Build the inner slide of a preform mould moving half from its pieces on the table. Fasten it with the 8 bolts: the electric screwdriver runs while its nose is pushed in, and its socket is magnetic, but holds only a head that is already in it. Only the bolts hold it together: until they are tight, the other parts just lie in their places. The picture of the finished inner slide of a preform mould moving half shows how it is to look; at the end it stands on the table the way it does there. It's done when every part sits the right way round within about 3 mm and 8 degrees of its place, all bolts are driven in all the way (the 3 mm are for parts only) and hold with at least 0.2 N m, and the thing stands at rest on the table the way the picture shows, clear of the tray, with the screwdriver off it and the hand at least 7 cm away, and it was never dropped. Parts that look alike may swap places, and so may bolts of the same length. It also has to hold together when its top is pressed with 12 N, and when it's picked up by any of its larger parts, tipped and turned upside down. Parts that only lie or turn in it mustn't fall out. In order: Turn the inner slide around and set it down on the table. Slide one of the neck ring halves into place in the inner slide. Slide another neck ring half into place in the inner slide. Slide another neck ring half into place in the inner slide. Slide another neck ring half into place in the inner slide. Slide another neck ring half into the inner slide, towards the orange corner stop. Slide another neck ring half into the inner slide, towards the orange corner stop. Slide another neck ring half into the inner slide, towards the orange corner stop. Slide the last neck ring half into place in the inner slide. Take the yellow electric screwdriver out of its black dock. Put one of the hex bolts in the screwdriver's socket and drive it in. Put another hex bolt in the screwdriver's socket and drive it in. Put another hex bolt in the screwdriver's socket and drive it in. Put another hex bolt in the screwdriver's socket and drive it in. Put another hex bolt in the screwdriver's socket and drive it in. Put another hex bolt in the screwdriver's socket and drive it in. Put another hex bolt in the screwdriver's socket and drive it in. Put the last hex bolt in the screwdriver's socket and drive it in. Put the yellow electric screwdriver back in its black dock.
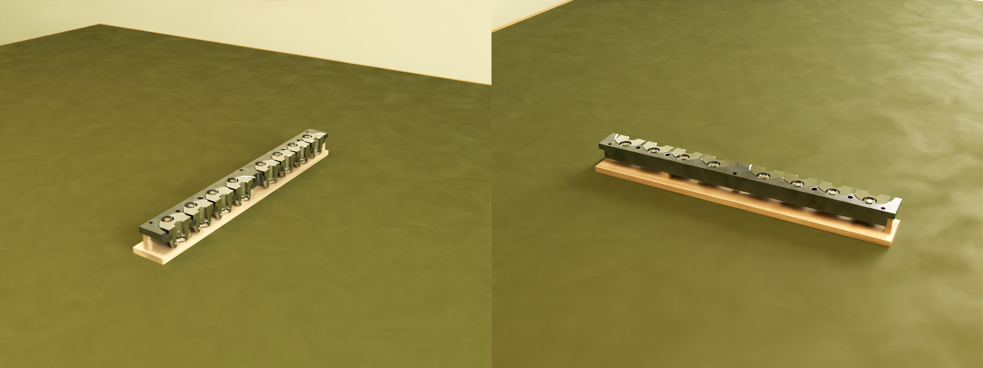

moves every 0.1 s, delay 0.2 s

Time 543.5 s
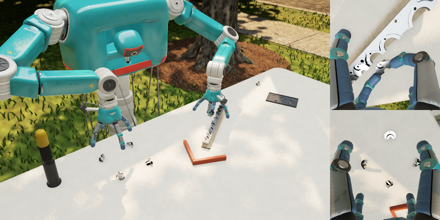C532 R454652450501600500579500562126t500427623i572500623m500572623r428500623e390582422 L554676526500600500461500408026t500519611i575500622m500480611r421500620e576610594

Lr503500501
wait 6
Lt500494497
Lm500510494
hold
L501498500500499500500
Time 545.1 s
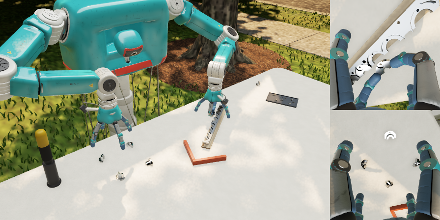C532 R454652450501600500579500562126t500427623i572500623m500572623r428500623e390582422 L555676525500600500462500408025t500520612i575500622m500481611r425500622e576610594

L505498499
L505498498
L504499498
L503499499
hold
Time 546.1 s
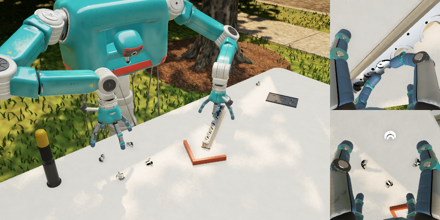C532 R454652450501600500579500562126t500427623i572500623m500572623r428500623e390582422 L559676524500600500462500408025t500520612i575500622m500481611r425500622e576610593

L499501500
hold
L500498501
hold
hold
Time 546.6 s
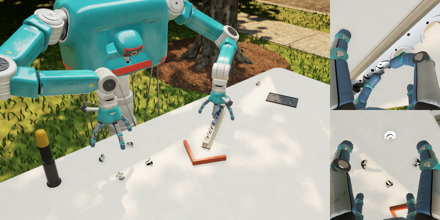C532 R454652451501600500579500562126t500427623i572500623m500572623r428500623e390582422 L559677524500600500462500408026t500520611i575500622m500481611r425500622e576610593

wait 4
Lt500492495i501500500m500512493r498500499
Lt500488492i503500499m500518488r497500499
Lt500489493i502500499m500517489r498500499
Lt500496498i499500500m500506497r501500500
Lt500501500m500499500r502500501
Lt500503500m500498500
Lt500504500m500496500
Lt500504500i501500500m500495500r499500500
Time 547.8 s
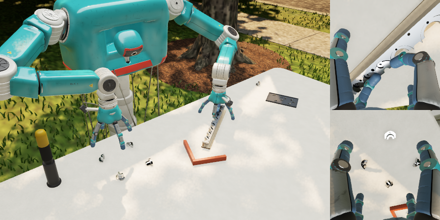C532 R454652450501600500579500562126t500427623i572500623m500572623r428500623e390582422 L559677524500600500462500408026t500520611i576500621m500481611r424500622e576610593

L499498500t500503500
hold
Lt500501500i501500499r499500499
L500493500i509500495r491500495
L500488500t500501500i511500494m500499500r489500494
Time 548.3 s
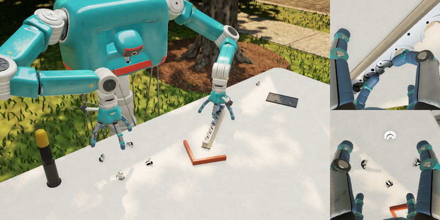C532 R454652450501600500579500562126t500427623i572500623m500572623r428500623e390582422 L559677524500600500462500408035t500525611i577500621m500476611r423500622e576610593

L501486501i511500493r487500492
L500486501i510500493r489500493
L500488500i509500494r491500493
L500492500i508500494r493500495
hold
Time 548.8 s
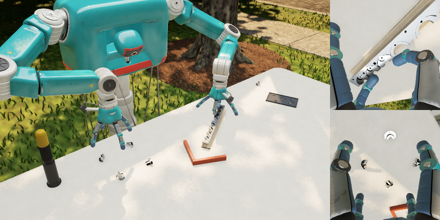C532 R454652450501600500579500562126t500427623i572500623m500572623r428500623e390582422 L559671524500600500462500408037t500525611i591500612m500475611r408500612e578607593

Lr498500498
Lr499500499
L499498500r498500498
Lr497500497
hold
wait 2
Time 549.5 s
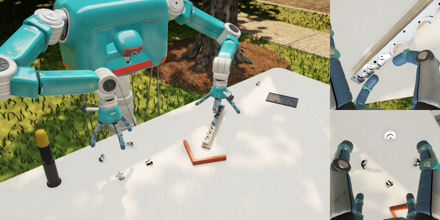C532 R454652450501600500579500562126t500427623i572500623m500572623r428500623e390582422 L559670524500600500462500408037t500525611i596500609m500475611r406500610e578607593

Lr497500497
hold
hold
hold
L500498501
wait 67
L500495501
L501491502
L505489506
L509491511500501500500
L511495513
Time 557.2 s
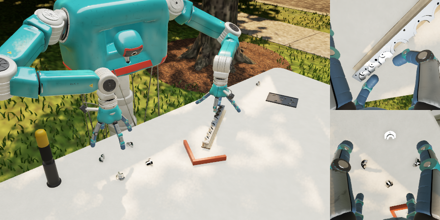C532 R454652450501600500579500562126t500427623i572500623m500572623r428500623e390582422 L560668525500600500462500408037t500525611i596500609m500475611r406500610e579605595

L511497513500501500500
L514498517500502500500
L519499523500503500500
L526499532500503500500
L531499538500503499500
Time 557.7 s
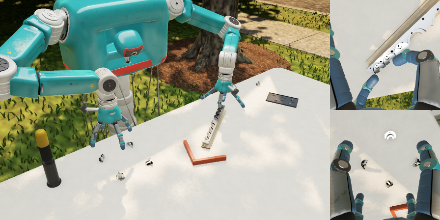C532 R454652450501600500579500562126t500427623i572500623m500572623r428500623e390582422 L568667534500600500459500409037t500525611i596500609m500475611r406500610e579599604

L532499540500503500500
L532498540500503500500
L532498539500504500500
L532499539500504500500
L533499538500503500500
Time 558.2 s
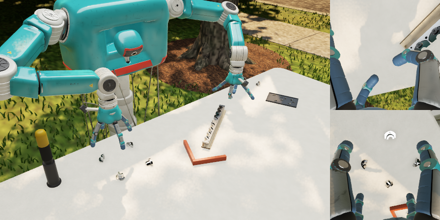C532 R454652450501600500579500562126t500427623i572500623m500572623r428500623e390582422 L585667555500600500453500412037t500525611i596500609m500475611r406500610e577584620

L534498538500503500500
L533498538500504500500
L532498539500504500500
L531499539500504499500
L532499538500504499500
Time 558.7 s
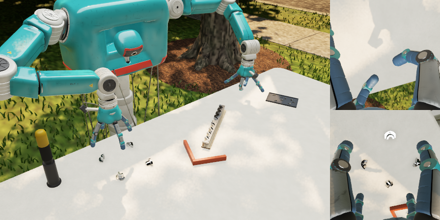C532 R454652450501600500579500562126t500427623i572500623m500572623r428500623e390582422 L603667575500600500447500415037t500525611i596500609m500475611r406500610e574573628

L533498538500504500500
L534497539500503500500
L532497539500503500500
L530498538500504500500
L527499535500504500500
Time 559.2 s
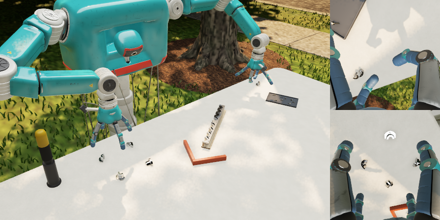C532 R454652451501600500579500562126t500427623i572500623m500572623r428500623e390582422 L621667596500600500442500419037t500525611i596500609m500475611r406500610e573571630

L524500531501503500500
L519504523501502499500
L514509516500502499500
L509513510
L505514505
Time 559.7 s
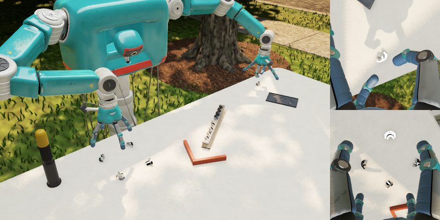C532 R454652451501600500579500562126t500427623i572500623m500572623r428500623e390582422 L633669611500600500438500422037t500525611i596500609m500475611r406500610e573579629

L502513502
L500509501
L500504500
hold
hold
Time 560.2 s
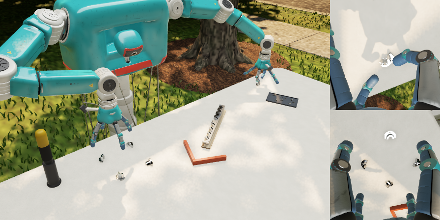C532 R454652451501600500579500562126t500427623i572500623m500572623r428500623e390582422 L634676612500600500438500422037t500525611i596500609m500475611r406500610e574585627

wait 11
L499499501t500499500
L499504500
L498508499500501500500r498500498
L498510499t500498499i498500501m500503499r499500499
L499510500i496500503r501500500
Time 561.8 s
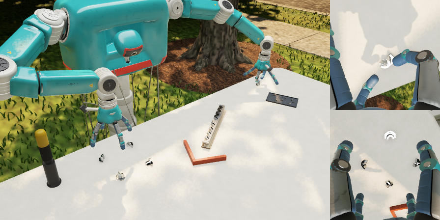C532 R454652451501600500579500562126t500427623i572500623m500572623r428500623e390582422 L634678612500600500437500422036t500525611i596500609m500475611r406500610e574587626

L500508500m500503499r501500501
L499505500m500502499
Lt500499500i498500502r500500499
L500499501m500501500r500500499
Lt500499500i498500502m500501500
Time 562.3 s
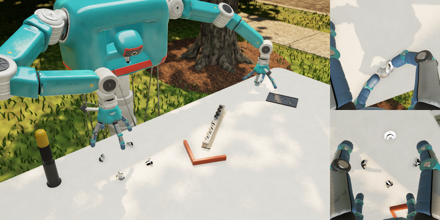C532 R454652451501600500579500562126t500427623i572500623m500572623r428500623e390582422 L634682612500600500437500422031t500523610i592500612m500478610r409500613e574590625

Lt500499500i497500503m500501500r503500502
Lt500499500m500502500r502500502
Lt500499500i497500502r501500501
Lt500499500i501500499r502500502
Lt500499500m500501500
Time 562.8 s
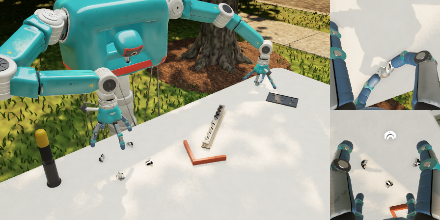C532 R454652451501600500579500562126t500427623i572500623m500572623r428500623e390582422 L634682612500600500437500422028t500522610i589500614m500480610r410500614e574590625

Lt500499500i500500499m500501500
Lt500499500i498500501m500501500
Lt500499500m500501500
Lt500499500m500501500
Lt500499500m500501500
Lt500499500m500501500
Lt500499500m500501500
Lt500499500m500501500
Lm500501500
Lt500499500m500501500
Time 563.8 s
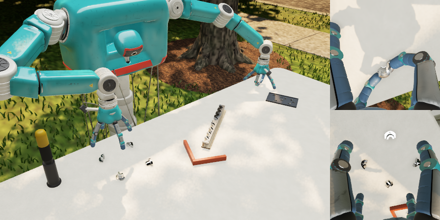C532 R454652451501600500579500562126t500427623i572500623m500572623r428500623e390582422 L634682612500600500437500422023t500519611i588500615m500482610r412500615e574590625

hold
Lt500499500m500502500
hold
Lt500499500
hold
Lt500498499
Lm500502499
hold
Lt500499500
hold
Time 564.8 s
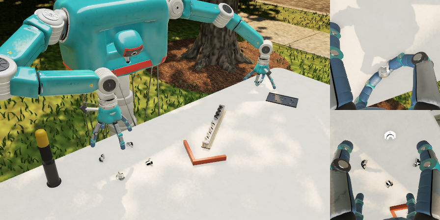C532 R454652451501600500579500562126t500427623i572500623m500572623r428500623e390582422 L634682612500600500437500422020t500517611i588500615m500483610r412500615e574590625

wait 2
L500499500
L500499499
L501499499
L502499498
L502499498
L502500498
L503500498
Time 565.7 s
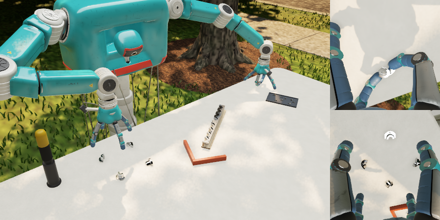C532 R454652451501600500579500562126t500427623i572500623m500572623r428500623e390582422 L635682611500600500437500422020t500517611i588500615m500483610r412500615e574591624

L503500498
L502500498
L501501499
L501501499
Lm500501500
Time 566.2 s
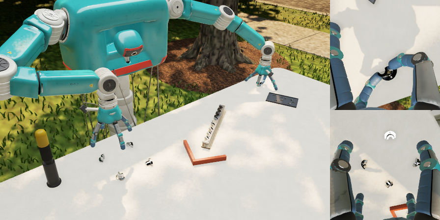C532 R454652451501600500579500562126t500427623i572500623m500572623r428500623e390582422 L636683610500600500437500423020t500517611i588500615m500484610r412500615e575593621

L501500500t500501500m500499500
Lt500502500m500498500
Lt500503500m500497500
Lt500504500m500495500
Lt500507500i503500498m500493500r498500499
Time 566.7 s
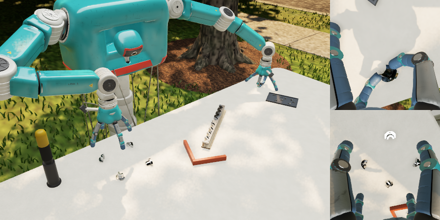C532 R454652450501600500579500562126t500427623i572500623m500572623r428500623e390582422 L637683610500600500437500422022t500518611i588500615m500482610r411500614e575594621

Lt500506500i507500495m500493501r496500497
Li508500494r496500497
Li507500494r496500497
Li503500497r496500496
hold
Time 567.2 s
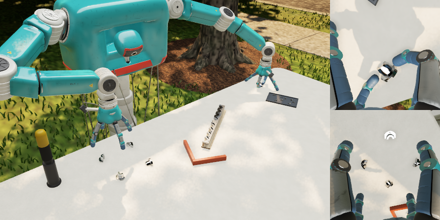C532 R454652451501600500579500562126t500427623i572500623m500572623r428500623e390582422 L637684610500600500437500422037t500526611i594500610m500475611r407500612e575594620

hold
Lr497500497
hold
Lr497500497
hold
hold
hold
hold
L500499500
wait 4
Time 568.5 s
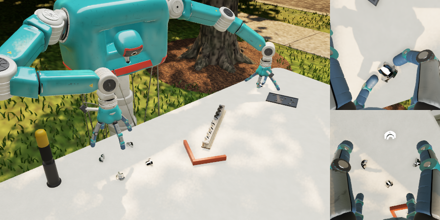C532 R454652451501600500579500562126t500427623i572500623m500572623r428500623e390582422 L637684610500600500437500422038t500526611i596500608m500474611r408500612e575594620

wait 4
L499498501
L497498502500499500500
L495498504500498500500r496500496
L495498504t500498499i499500501m500503499r497500497
L496498504i498500502r498500499
L497499502r499500499
Lt500500501i501500499m500500501r498500498
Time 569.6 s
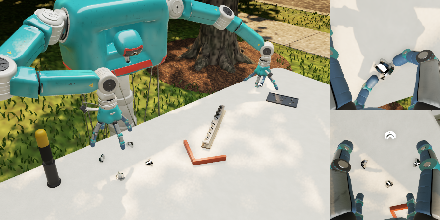C532 R454652451501600500579500562126t500427623i572500623m500572623r428500623e390582422 L635684611500600500438500421036t500525610i595500609m500476611r408500612e574592623

Lm500499501r496500497
Lt500498501m500502501
Lt500495500m500505500
hold
Lt500496500m500505500
Lt500501500i500500501m500502499
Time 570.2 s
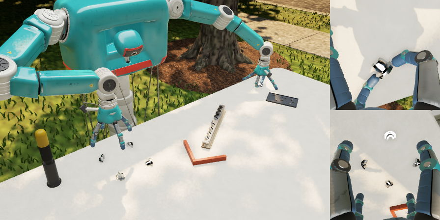C532 R454652451501600500579500562126t500427623i572500623m500572623r428500623e390582422 L634684611500600500438500421030t500522611i596500608m500478611r405500610e574592623

Lt500500499i499500501m500503498r501500500
Li497500502r501500501
Lt500498499i495500504r502500501
hold
Li498500502
Li498500502r503500502
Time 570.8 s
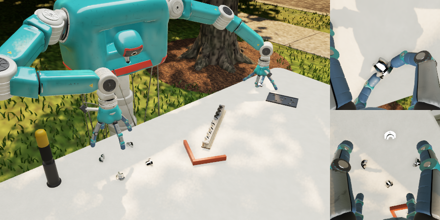C532 R454652451501600500579500562126t500427623i572500623m500572623r428500623e390582422 L634684611500600500438500421028t500522611i593500611m500480611r408500612e574592623

L500495500t500498499i497500502
L499489500i497500503m500503499r502500502
L499480501i497500502r502500502
L499470501
L499467499i499500500
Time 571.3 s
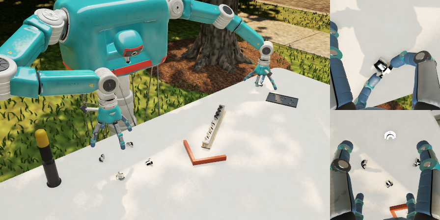C532 R454652450501600500579500562126t500427623i572500623m500572623r428500623e390582422 L634681611500600500438500421028t500521611i590500613m500480611r410500614e574589625

L496470497500499501500i499500500
L492477492
L487485486500499500500
L480492479500498500500
L473496472500497500500i501500500
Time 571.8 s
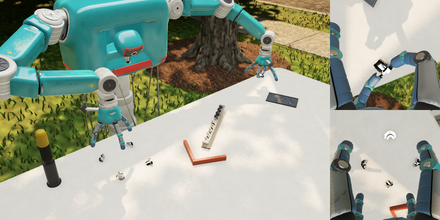C532 R454652451501600500579500562126t500427623i572500623m500572623r428500623e390582422 L632667609500600500439500421028t500521611i587500615m500480611r411500615e573576629

L469498467499497500500
L466499465499497500500
L464500465500497500500
L464500464500497501500
L464499463500497501500
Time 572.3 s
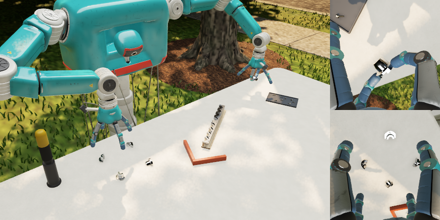C532 R454652451501600500579500562126t500427623i572500623m500572623r428500623e390582422 L616667592500600500443500418028t500521611i589500615m500480611r411500615e573569630

L464499463500497500500
L464499463499497500500
L465498463499497500500
L465498463500497500500
L464498464500497500500
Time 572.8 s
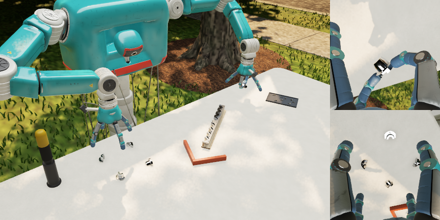C532 R454652451501600500579500562126t500427623i572500623m500572623r428500623e390582422 L597667572500600500448500415028t500521611i588500615m500480611r411500615e575574627

L463498465500497501500
L464498465500497501500
L465498465500497500500
L465499464500497500500
L465500464500497500500
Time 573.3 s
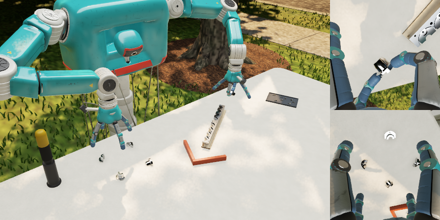C532 R454652451501600500579500562126t500427623i572500623m500572623r428500623e390582422 L578667552500600500452500412028t500521611i588500615m500480611r411500615e578588618

L465500464500497500500
L464499464500497500500
L464498465500497500500
L466498467500497500500
L470498469
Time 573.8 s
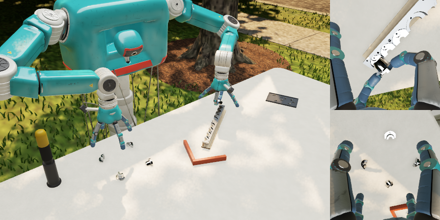C532 R454652450501600500579500562126t500427623i572500623m500572623r428500623e390582422 L559667532500600500458500409028t500521611i588500615m500480611r411500615e578605599

L474499472500498500500
L479501477499498500500
L485506482
L492513487500499500500
L499517491
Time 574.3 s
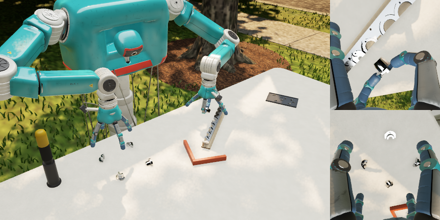C532 R454652450501600500579500562126t500427623i572500623m500572623r428500623e390582422 L545668517500600500461500408028t500521611i588500615m500480611r411500615e574614582

L503518495
L505516498
L504511499
L502505499
L501501500
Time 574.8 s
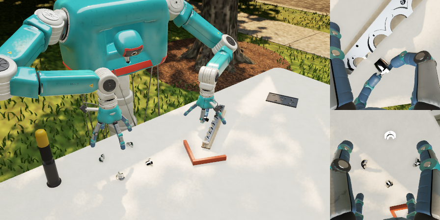C532 R454652450501600500579500562126t500427623i572500623m500572623r428500623e390582422 L545678513500600500462500407028t500521611i588500615m500480611r411500615e572617580

hold
hold
hold
hold
hold
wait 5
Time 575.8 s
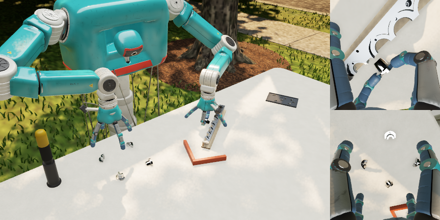C532 R454652450501600500579500562126t500427623i572500623m500572623r428500623e390582422 L546679513500600500462500407028t500521611i588500615m500480611r411500615e572617580

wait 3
Lm500502499
L501500499
L504502498
L505500499
L504495500
L503492500
L502492499
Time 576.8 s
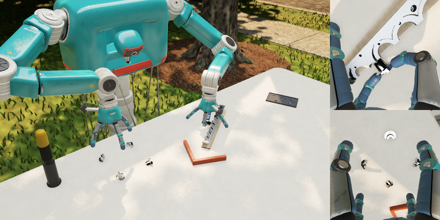C532 R454652450501600500579500562126t500427623i572500623m500572623r428500623e390582422 L548679512500600500462500407028t500521611i588500615m500480611r411500615e572617580

L502493499
L503493499
L504493499
L504494499
L504496499
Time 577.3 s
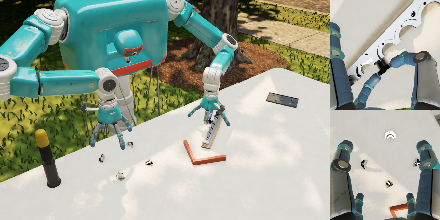C532 R454652450501600500579500562126t500427623i572500623m500572623r428500623e390582422 L549676511500600500462500408028t500521611i588500615m500480611r411500615e573615580

L505497498
L505498498
L504500499
L502500499
hold
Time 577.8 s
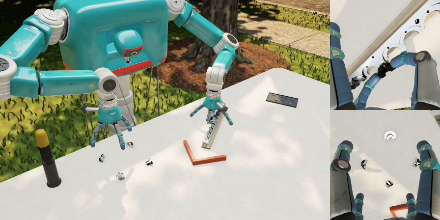C532 R454652450501600500579500562126t500427623i572500623m500572623r428500623e390582422 L552676510500600500462500408028t500521611i588500615m500480611r411500615e573615579

L496498502
L492499504
L491501505
L491504504
L494505502
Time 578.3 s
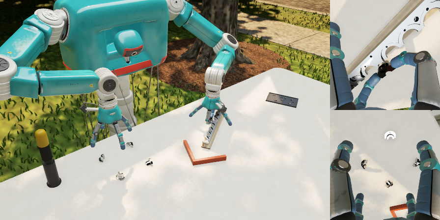C532 R454652450501600500579500562126t500427623i572500623m500572623r428500623e390582422 L549677511500600500462500408028t500521611i588500615m500480611r411500615e573615580

L498505501
L500503501
hold
hold
hold
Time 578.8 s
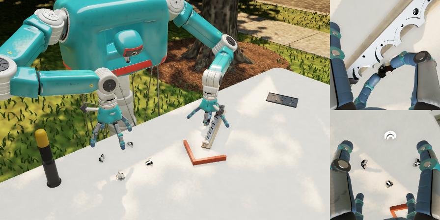C532 R454652450501600500579500562126t500427623i572500623m500572623r428500623e390582422 L548679512500600500462500407028t500521611i588500615m500480611r411500615e572617580

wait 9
L498500501
L497501501
L497501501
L499501500
L501500499
L502499499
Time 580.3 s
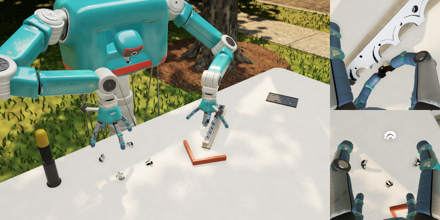C532 R454652450501600500579500562126t500427623i572500623m500572623r428500623e390582422 L547681512500600500462500407028t500521611i588500615m500480611r411500615e571617580

L502499499
L502499499m500503499
hold
hold
hold
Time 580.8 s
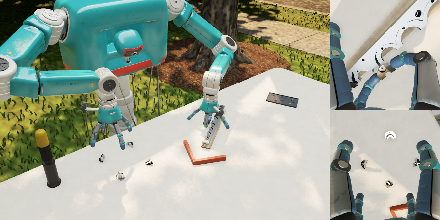C532 R454652450501600500579500562126t500427623i572500623m500572623r428500623e390582422 L548681511500600500462500407028t500521611i588500615m500480611r411500615e572617580

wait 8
Lt500499500m500501500
Lt500500501m500501500
Lt500502500m500498500
Lt500503500m500497500
Lt500503500m500497500
